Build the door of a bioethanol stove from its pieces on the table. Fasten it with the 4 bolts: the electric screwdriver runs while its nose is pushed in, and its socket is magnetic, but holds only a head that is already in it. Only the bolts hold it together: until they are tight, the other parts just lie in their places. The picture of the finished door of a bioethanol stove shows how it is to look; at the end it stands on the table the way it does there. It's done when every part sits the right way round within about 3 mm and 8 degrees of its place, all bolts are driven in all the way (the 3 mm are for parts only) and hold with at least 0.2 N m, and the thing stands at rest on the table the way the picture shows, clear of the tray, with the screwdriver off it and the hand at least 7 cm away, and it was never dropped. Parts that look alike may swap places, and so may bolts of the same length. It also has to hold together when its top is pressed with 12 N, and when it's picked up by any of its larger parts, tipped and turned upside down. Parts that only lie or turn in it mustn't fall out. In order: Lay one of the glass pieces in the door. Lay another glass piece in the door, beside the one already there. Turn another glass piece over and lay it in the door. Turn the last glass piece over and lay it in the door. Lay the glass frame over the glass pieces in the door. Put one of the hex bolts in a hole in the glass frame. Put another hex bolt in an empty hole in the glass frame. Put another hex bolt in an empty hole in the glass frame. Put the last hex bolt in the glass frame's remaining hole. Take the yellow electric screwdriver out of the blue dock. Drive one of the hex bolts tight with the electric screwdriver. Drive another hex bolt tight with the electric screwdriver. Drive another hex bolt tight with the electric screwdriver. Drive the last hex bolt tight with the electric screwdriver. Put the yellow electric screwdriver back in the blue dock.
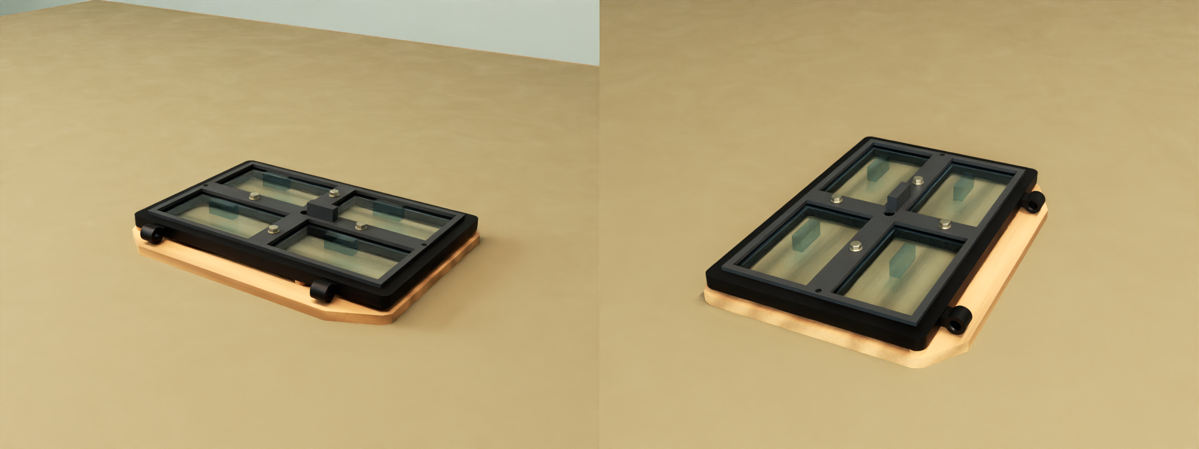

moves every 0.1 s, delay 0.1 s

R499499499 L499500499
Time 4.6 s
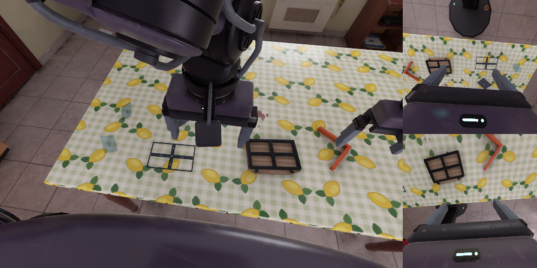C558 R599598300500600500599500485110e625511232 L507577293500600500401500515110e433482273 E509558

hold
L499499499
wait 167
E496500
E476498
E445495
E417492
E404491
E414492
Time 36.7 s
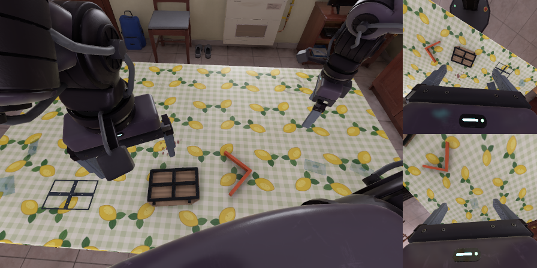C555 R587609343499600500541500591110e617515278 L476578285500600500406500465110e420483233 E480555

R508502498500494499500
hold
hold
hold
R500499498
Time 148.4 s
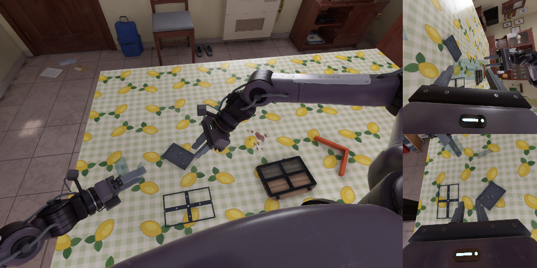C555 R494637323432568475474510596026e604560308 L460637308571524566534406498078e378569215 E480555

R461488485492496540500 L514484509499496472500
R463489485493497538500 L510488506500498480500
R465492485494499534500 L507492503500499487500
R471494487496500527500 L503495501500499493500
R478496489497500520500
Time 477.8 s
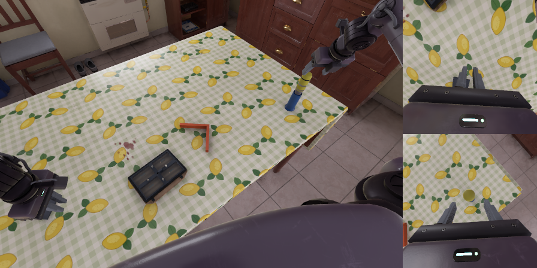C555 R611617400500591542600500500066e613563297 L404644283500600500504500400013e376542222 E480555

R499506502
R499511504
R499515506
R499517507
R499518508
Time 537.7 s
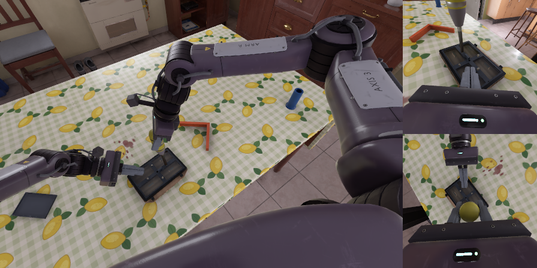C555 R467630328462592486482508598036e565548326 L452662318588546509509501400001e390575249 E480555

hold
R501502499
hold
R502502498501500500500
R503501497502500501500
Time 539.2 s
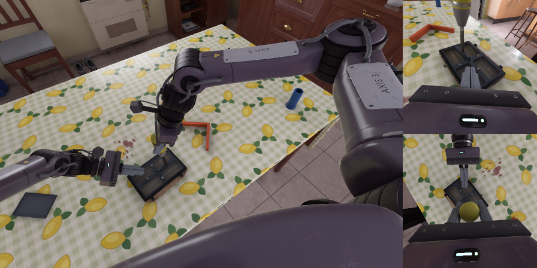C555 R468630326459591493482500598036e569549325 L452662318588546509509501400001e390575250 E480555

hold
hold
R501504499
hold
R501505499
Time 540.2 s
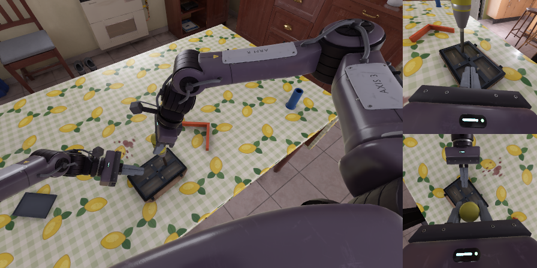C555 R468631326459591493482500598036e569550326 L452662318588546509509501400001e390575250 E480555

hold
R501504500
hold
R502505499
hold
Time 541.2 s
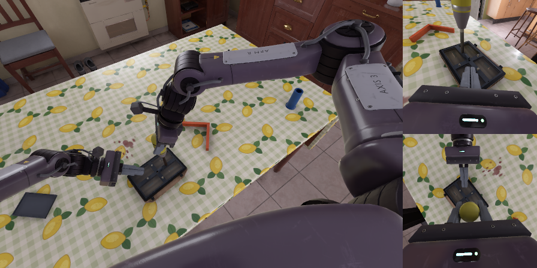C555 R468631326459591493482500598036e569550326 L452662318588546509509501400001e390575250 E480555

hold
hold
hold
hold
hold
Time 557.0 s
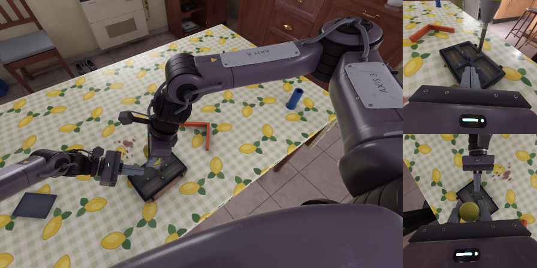C555 R466626313458590490482502598036e569550325 L452662318588546509509501400001e390574249 E480555

R505501505496500502500
R505502505497500501500
R504503503498500501500
R501503500
R501504498
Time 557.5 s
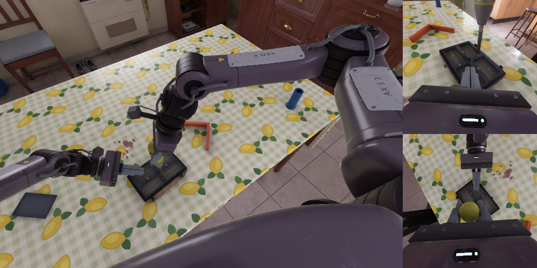C555 R468628316456589486482507598036e571552325 L452661318588546509509501400001e390574249 E480555

R501504498
R501503499
R501502500
R501503500
hold
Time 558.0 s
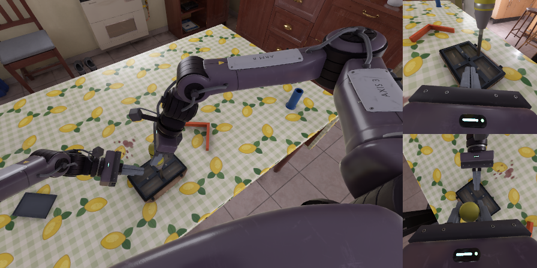C555 R468630315456588485482507598036e571553325 L452662318588546509509501400001e390575249 E480555

R500502500
R500502499
hold
R501502498500500500500
R502502499
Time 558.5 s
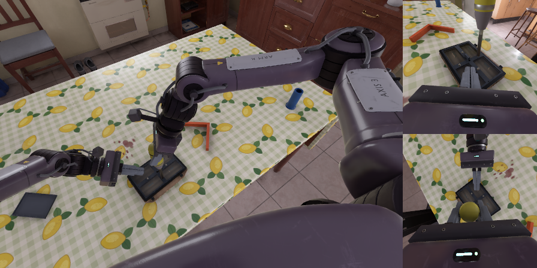C555 R467630315456589485482507598036e571553325 L452662318588546509509501400001e390575250 E480555

hold
R502503500
hold
R501503499
hold
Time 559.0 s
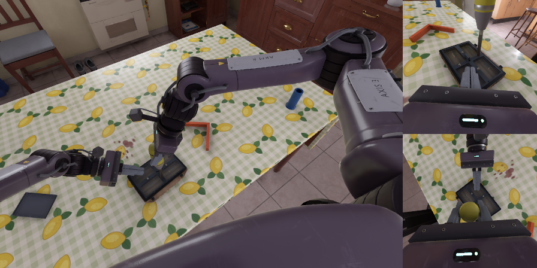C555 R468630315456588485482508598036e571553325 L452662318588546509509501400001e390575250 E480555

R500502498501500499500
R500501497502500499500
R499500495503500498500
R499499494504500498500e492494502
R499499493505500498500
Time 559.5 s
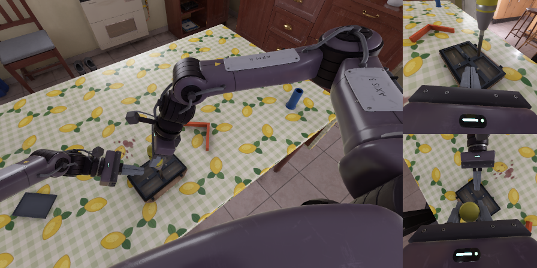C555 R467629314458590489482503598036e569550325 L452661318588546509509501400001e390574249 E480555

R499499494504500498500
R500500496502500499500
R501501498
R501503499
R501504500
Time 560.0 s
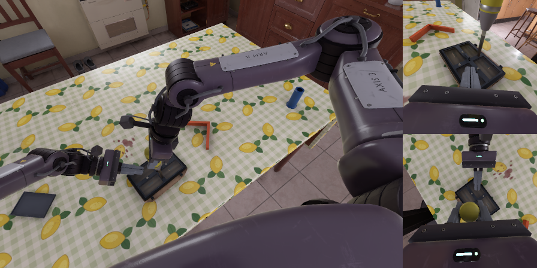C555 R466628312459591493482500598036e567549326 L452660318588546509509501400001e389574249 E480555

R501504499
R501505499
hold
R501504500
hold
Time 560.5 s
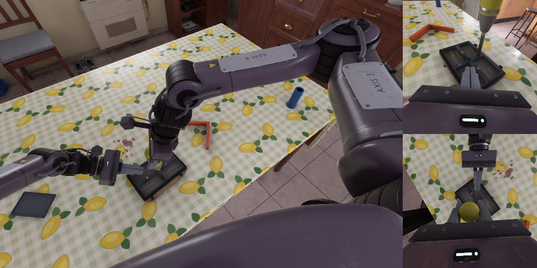C555 R466629313459591493482500598036e567549326 L452660318588546509509501400001e389574249 E480555

R501504499
hold
hold
hold
R502504499
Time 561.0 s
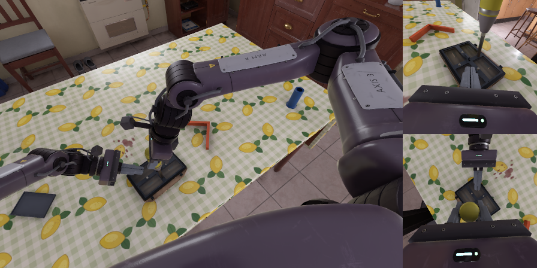C555 R466629313459591493482500598036e567549326 L452660318588546509509501400001e389574249 E480555

hold
R501504499
hold
hold
hold
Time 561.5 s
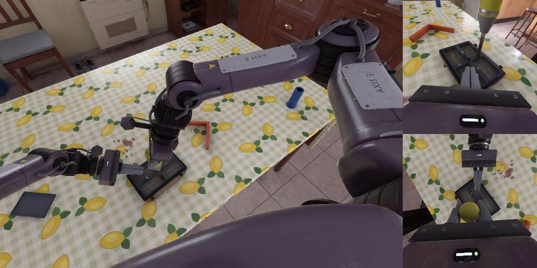C555 R466629313459591493482500598036e567549326 L452660318588546509509501400001e389574249 E480555

hold
R501504499
hold
R502504499500501500500
hold
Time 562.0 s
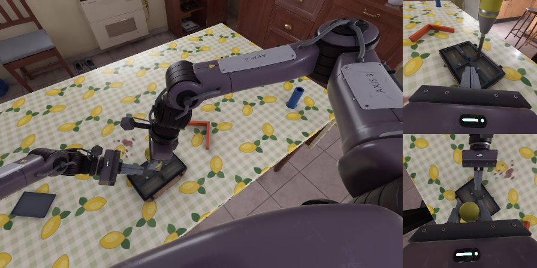C555 R466630313459591493482500598036e567550326 L452660318588546509509501400001e389574249 E480555

hold
hold
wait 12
R502503499
R502501499
R501499500
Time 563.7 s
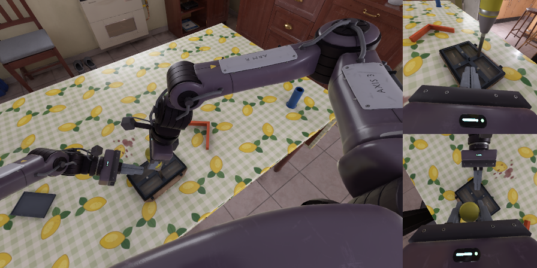C555 R466629313459591493482500598036e567549326 L452660318588546509509501400001e390574249 E480555

R501497500
R499493500
R494490499
R485485499
R480487498
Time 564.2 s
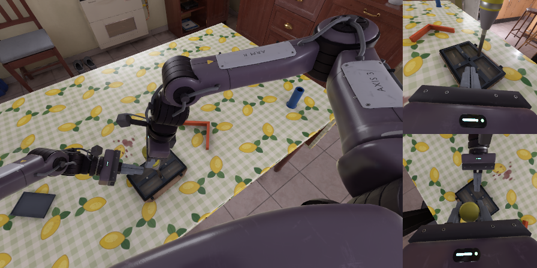C555 R463625312459591493482500598036e564548326 L452660318588546509509500400001e389573249 E480555

R476491497
R476495497
R483498498
R491500499
hold
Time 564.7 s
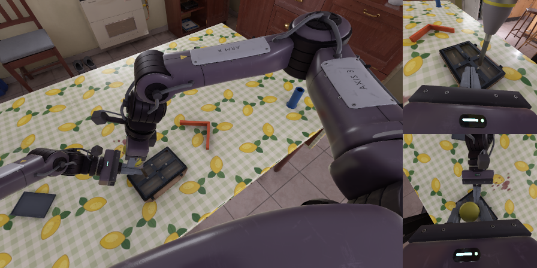C555 R453624311459591493482500598036e554547326 L452660318588546509509501400001e390573249 E480555

hold
hold
hold
hold
hold
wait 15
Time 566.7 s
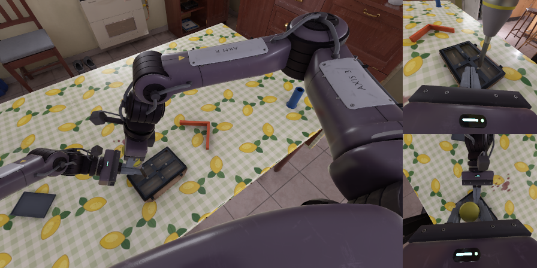C555 R453624312459591493482500598036e553547326 L452660318588546509509501400001e390573249 E480555

hold
hold
hold
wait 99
R502499499500500501500
R504500500500500502500
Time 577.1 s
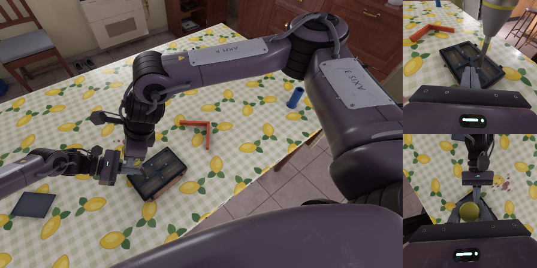C555 R453624311459591493482500598036e554548326 L452660318588546509509501400001e390573249 E480555

R506501500500500503500
R508501500500500503500
R508502500499500503500
R506503500499501503500
R504503500500501503500e507502500
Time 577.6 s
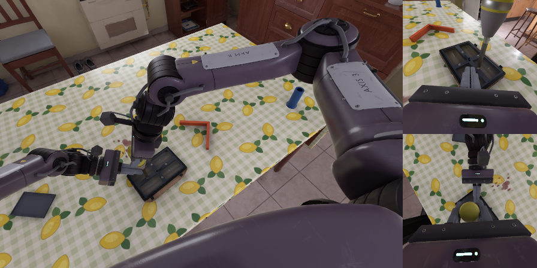C555 R455626312454588492483500599036e560550326 L452660318588546509509501400001e390573249 E480555

R503503500
R501502500
R501503499
R501503499
R502504500
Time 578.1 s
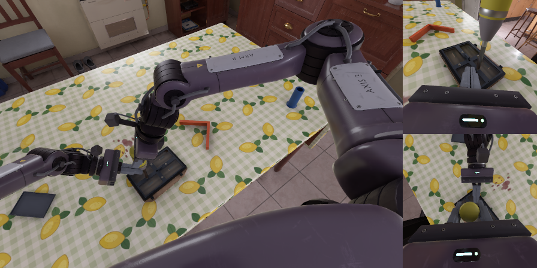C555 R456627312452588493483499599036e561550326 L452659318588546509509501400001e389573249 E480555

R502504500
R501504500
hold
hold
R500502499
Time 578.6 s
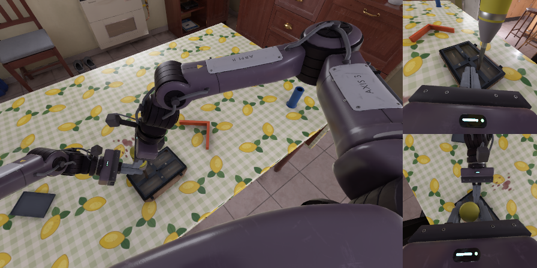C555 R456627312452588492483500599036e561551326 L452659318588546509509501400001e389573249 E480555

R500502499
R501502499
R501503499
hold
R501502500
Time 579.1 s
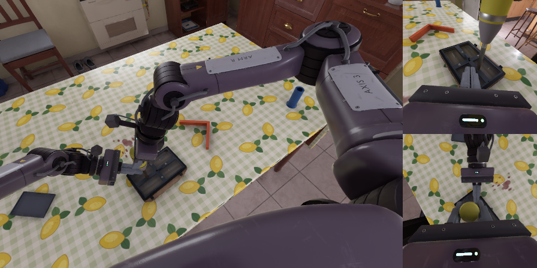C555 R455628312453588493483499599036e561551326 L452659318588546509509501400001e389573249 E480555

hold
hold
R499503500500500499500
R498502499
R497501498501500498500
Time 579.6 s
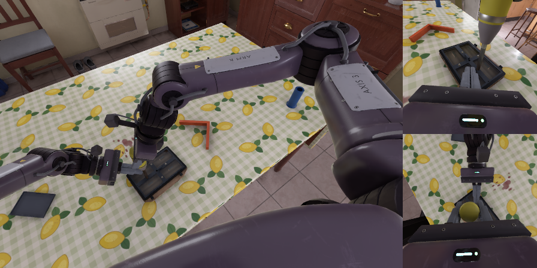C555 R455628312454588492483500599036e559551327 L452659318588546509509500400001e389573249 E480555

R496500498501500497500
R496499499500500496500
R497499499500500497500
R499500499
R500501500
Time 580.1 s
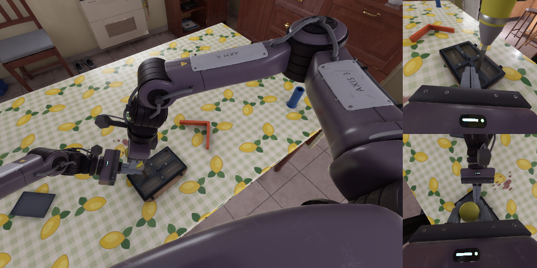C555 R453627312459591493483500599036e554549326 L452659318588546509509500400001e390573249 E480555

R501503500500500500500
R501504500
R501505500
R501505500
hold
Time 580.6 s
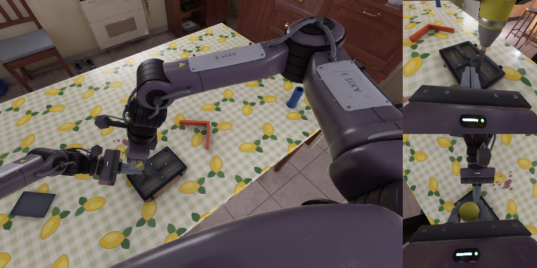C555 R453628312459591493483500599036e553549327 L452659318588546509509501400001e389573249 E480555

hold
R501504499
hold
R502504499
hold
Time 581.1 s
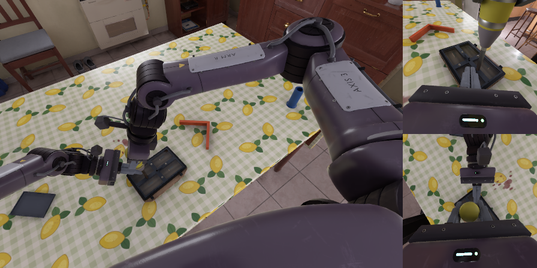C555 R453629312459591493483500599036e553550327 L452659318588546509509501400001e389573249 E480555

hold
R501504499
hold
hold
R501504500
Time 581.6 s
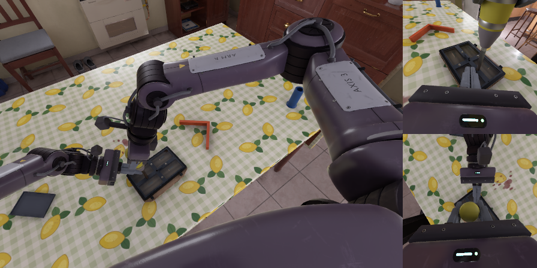C555 R453629312459591493483500599036e553550327 L452659318588546509509501400001e389573249 E480555

hold
hold
hold
R501504499
hold
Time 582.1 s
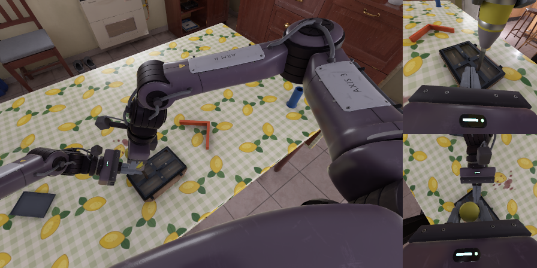C555 R453629312459591493483500599036e553550327 L452659318588546509509501400001e389573249 E480555

hold
hold
hold
hold
hold
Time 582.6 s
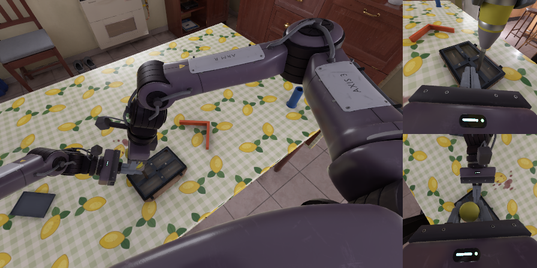C555 R453629312459591493483500599036e553550327 L452659318588546509509501400001e389573249 E480555

hold
hold
hold
hold
hold
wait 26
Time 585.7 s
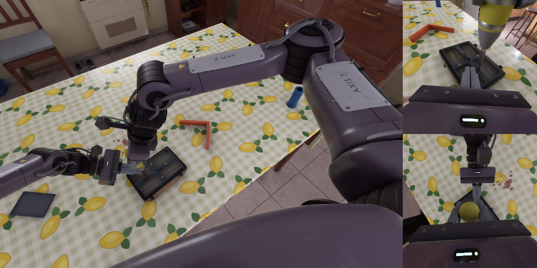C555 R453629312459591493483500599036e553550327 L452659318588546509509501400001e389573249 E480555

hold
hold
hold
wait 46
R501502499
R501500499
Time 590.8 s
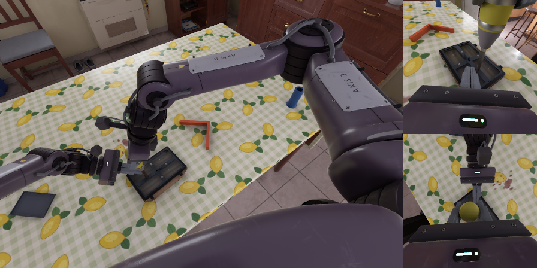C555 R453629312459591493483500599036e553550327 L452659318588546509509500400001e389573249 E480555

R501497499
R501492499
R502486499
R507479502500502500500
R514478506499504499500e511486500
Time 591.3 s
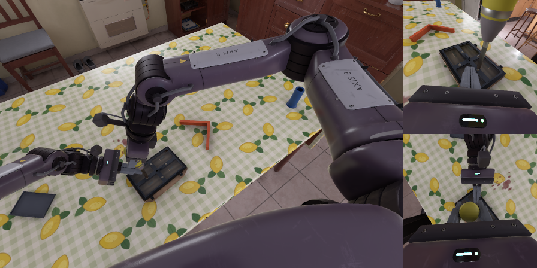C555 R454623312459591494484500599036e555547326 L452659318588546509509500400001e390573248 E480555

R523480513499507498500 L501500498e502499503
R531483519499510497500e525490498 L501497499500500501525
R538487522499512496500 L501491499
R541487524499513496500 L500484500
R543491524499514497500 L498481497500500502500
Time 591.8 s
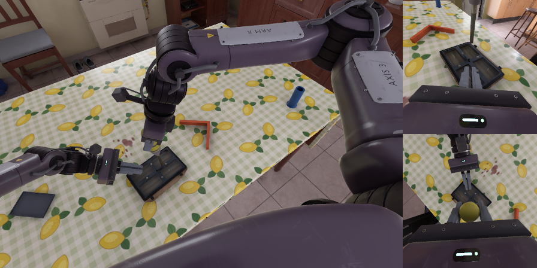C555 R471615322464593499504503600036e570542325 L452656317588547509509500400019e388571247 E480555

R544492525499514497500e533494492 L495480494500500505500
R544492525499514497500 L488481489499500509500
R543492525500514497500 L480484484499500513500
R543493525500514497500 L473488478498501518500
R542492526500514497500 L467490475498501522500
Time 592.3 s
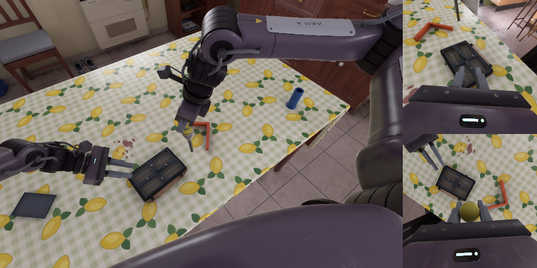C555 R494613337470595507530503595036e588542319 L443648310576564507509501400026e381559240 E480555

R543493526500515497500 L465491473498500524500
R543493526500515498500e522494486 L464491472497500524500
R544493525501515498500e521490485 L463491472497500524500
R543493524501514498500 L463491473497500524500
R543493524501514499500 L463491474497501524500
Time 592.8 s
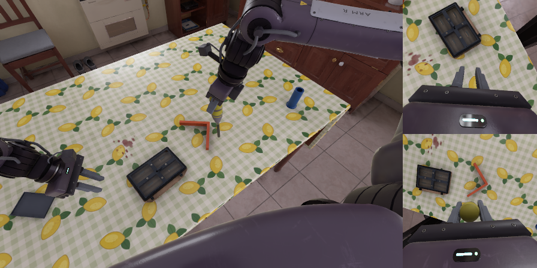C555 R518610352477596515556501583036e601539311 L423643296541591505510501400026e377546227 E480555

R543495525501515499500 L463491474497501524500
R543495526501515499500e513500489 L465490477498500522500
R544494526501515499500 L469491479498500520500
R544492526502515499500 L477494484498500515500
R544492526502514499500 L485496489499500510500
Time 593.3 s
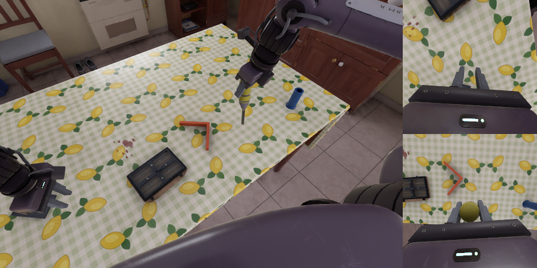C555 R542608367483596522577499564036e609541304 L406639285505600501509500400026e376542221 E480555

R542493526502514500500 L492498494
R541494525502515500500 L497499497
R542494525503515500500
R543494524503514500500
R543495524503514501500
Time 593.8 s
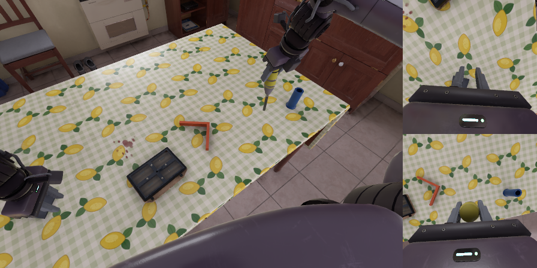C555 R565605382490595530591497541036e613543300 L404639283500600500509500400026e376542220 E480555

R543495525504515501500e500498499
R543496525504515501500
R541495525504514501500
R541497524503514501500
R542499524504513502500
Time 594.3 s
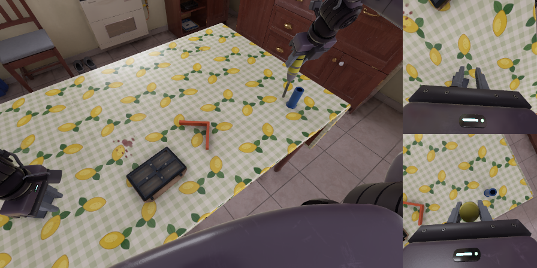C555 R589603396497593537599498514036e612542300 L404638283500600500509500400026e376542220 E480555

R540499523504511502500
R537499522503509501500
R530499519502505500500
R524500515501502500500
R516500510e486496513
